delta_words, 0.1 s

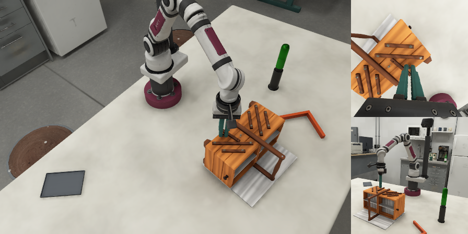R 116 747 527, 0 100 0, -100 0 8, 6. Camera 921, -5 78 63, 100 6 0

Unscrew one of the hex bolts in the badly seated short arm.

R right 1 up 2 away 1 tipaway 0 close 1
